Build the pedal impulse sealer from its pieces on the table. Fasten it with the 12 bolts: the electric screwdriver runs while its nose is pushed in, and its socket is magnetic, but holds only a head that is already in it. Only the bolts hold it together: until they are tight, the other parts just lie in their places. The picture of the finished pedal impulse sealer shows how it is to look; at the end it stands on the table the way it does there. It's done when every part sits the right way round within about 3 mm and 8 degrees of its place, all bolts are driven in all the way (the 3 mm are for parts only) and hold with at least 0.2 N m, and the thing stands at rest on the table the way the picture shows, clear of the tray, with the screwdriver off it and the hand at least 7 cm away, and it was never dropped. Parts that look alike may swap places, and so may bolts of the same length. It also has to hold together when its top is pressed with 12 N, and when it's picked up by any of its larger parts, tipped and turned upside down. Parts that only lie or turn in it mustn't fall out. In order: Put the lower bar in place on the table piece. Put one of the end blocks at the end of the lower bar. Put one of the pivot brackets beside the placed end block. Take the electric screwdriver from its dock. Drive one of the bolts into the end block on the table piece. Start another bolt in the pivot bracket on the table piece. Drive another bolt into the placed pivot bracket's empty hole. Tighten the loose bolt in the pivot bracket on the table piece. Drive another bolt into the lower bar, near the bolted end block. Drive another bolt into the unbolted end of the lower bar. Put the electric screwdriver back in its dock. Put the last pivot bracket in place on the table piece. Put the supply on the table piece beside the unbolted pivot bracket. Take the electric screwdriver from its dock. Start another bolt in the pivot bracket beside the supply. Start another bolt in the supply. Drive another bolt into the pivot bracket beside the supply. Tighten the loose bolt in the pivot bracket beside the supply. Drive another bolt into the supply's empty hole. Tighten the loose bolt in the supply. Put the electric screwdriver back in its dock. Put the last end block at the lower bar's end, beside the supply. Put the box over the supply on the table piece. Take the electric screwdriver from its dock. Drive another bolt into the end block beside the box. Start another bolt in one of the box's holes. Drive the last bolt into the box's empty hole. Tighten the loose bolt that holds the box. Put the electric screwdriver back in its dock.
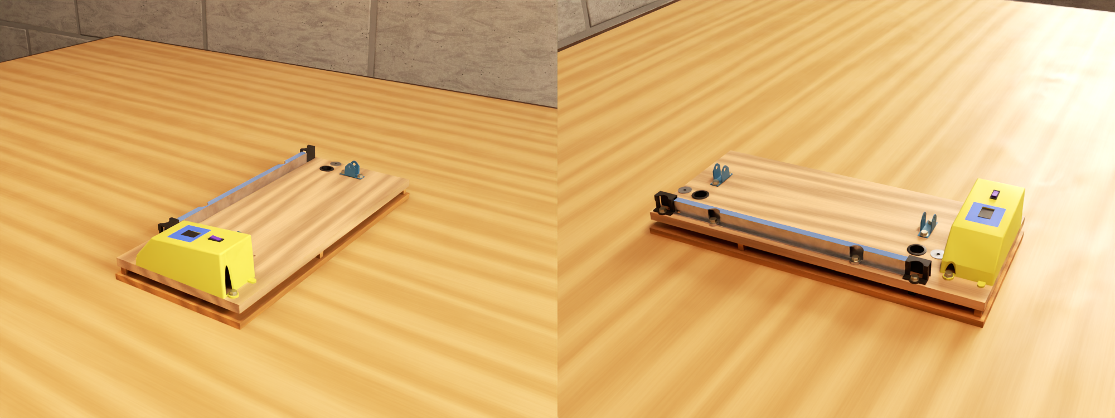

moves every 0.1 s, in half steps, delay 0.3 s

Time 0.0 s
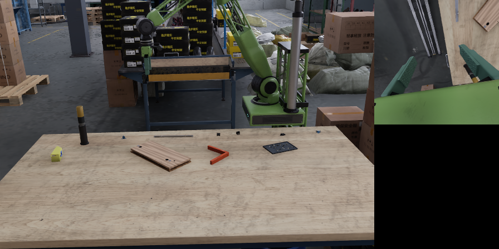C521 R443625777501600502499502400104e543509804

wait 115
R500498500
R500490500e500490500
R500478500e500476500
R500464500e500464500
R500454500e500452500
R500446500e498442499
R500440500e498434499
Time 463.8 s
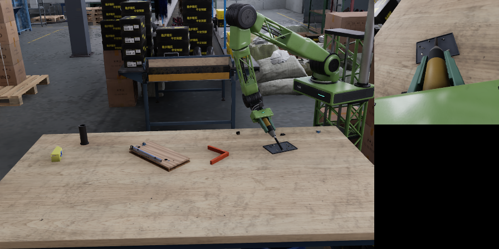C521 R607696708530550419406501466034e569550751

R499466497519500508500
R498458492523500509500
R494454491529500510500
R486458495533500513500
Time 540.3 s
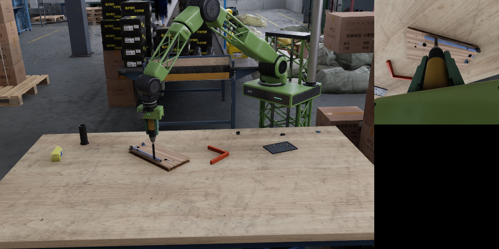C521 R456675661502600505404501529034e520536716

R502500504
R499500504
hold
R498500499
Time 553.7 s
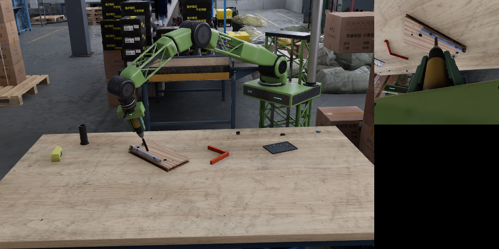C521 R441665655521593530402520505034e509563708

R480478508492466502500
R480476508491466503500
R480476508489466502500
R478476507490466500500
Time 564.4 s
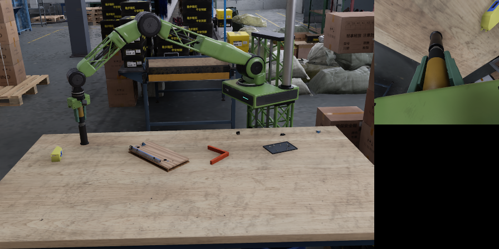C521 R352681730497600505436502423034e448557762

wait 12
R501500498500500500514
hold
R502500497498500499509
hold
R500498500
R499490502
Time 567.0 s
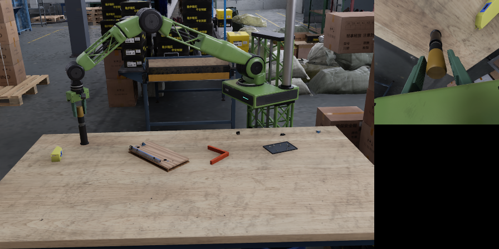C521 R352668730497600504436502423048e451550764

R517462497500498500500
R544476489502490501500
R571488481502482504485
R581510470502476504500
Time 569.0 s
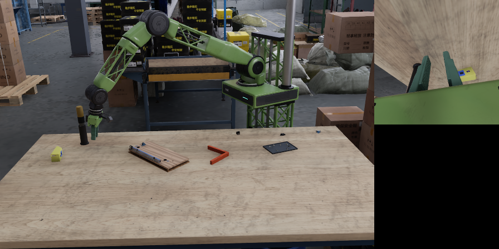C521 R373696703484599503494502400030e459554743

B500500501
B501499504
B502499509
B504498514
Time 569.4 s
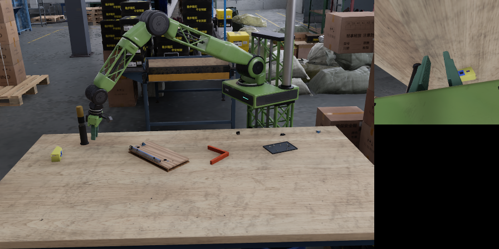C521 R373696703484599503494502400030e459554743

B505497519
B507497524
B508496529
B509494534
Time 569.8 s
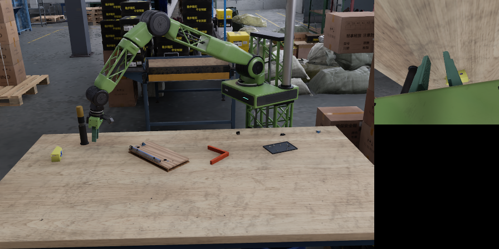C521 R377696694484599502498502400030e460554737

B511493538
B513492542
B514491546
B516489550
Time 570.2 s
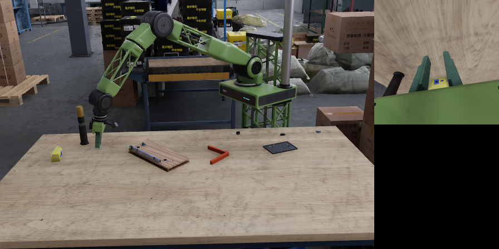C521 R388696668484599500510502400030e465554723

B517486554
B519483558
B521481561
R500502500500498500500 B522477564
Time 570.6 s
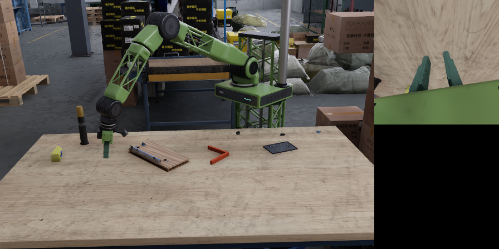C521 R404696640484599498523502403030e474554703

B523474568
R500498500 B524471571
B523467573
B522464575
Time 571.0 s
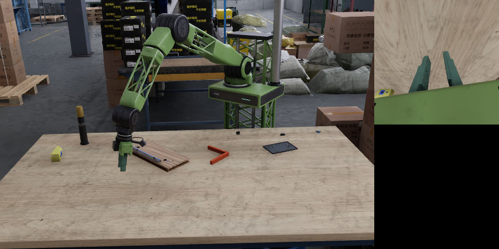C521 R434696603484599494545502411030e486554682

B522460578
B521456580
B519453581
B517451582
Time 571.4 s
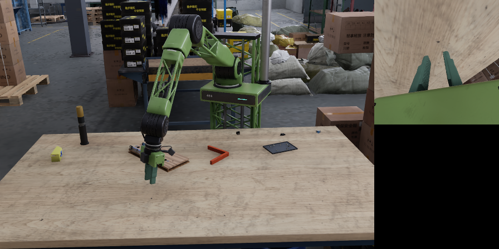C521 R471696576486599491565502424030e503554665

B514448584
B511446585
R499498502 B508445585
B503444585
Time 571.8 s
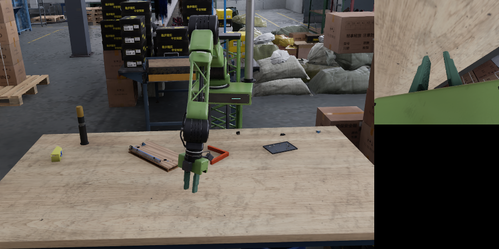C521 R508696563488599488580502440030e522554656

B499444585
B497444585
B493446584
B489448583
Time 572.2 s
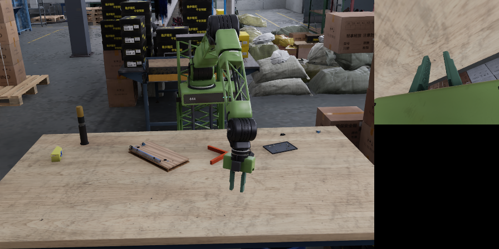C521 R552695565492599486593502463030e542553658

B487450582
B484453581
B482456579
B480459577
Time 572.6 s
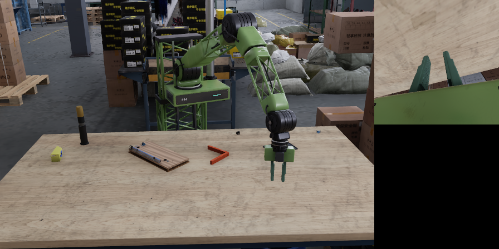C521 R594696584496599484599502488030e560553672

B479464574
B479467572
B479471570
B479474567
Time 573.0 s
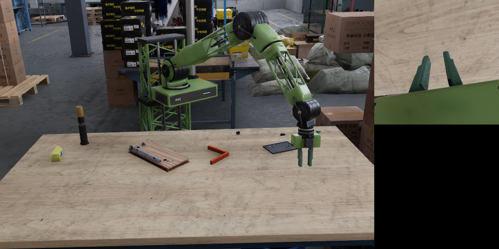C521 R632695621500599483599502515030e574554693

B480478563
B480481559
B482484556
B483486553
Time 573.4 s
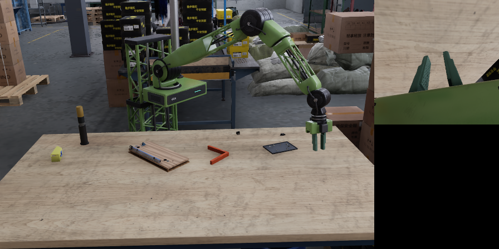C521 R653696654503599484595502532030e584553718

B485488548
B486490544
B488493540
B490494536
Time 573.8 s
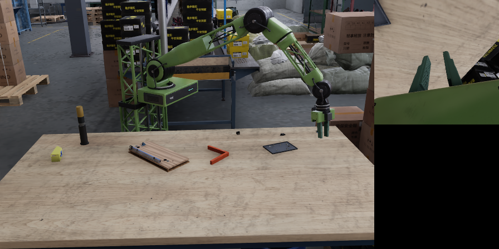C521 R670696692506599485587502549030e590554741

B491495531
B492496526
B494497522
B496498517
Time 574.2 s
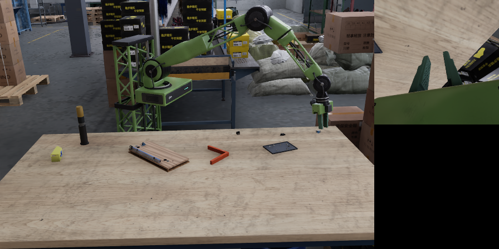C521 R678696717508599485582502558030e593554758

B497499512
B498499508
hold
hold
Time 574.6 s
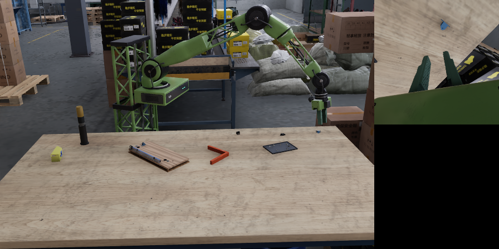C521 R680696728508599486579502561030e594553767

hold
hold
hold
hold
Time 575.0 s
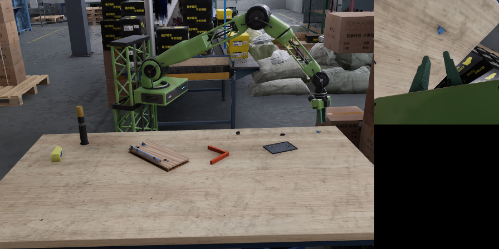C521 R681696730509599486579502562030e595553767

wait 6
R501510506
R504522512
R507532514500498500500
R505534513
R502530508
R499522502
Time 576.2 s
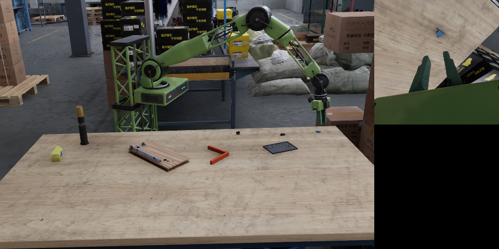C521 R682700732509599486578502562030e596556768

R498514499
hold
hold
hold
